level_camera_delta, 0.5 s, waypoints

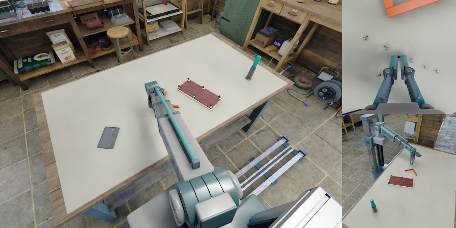R -99 873 694, 3 100 7, 88 1 -47, 5. Base. Camera 902, 0 79 61, 100 0 0

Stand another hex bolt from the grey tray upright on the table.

R500505500499501501495 B500501500
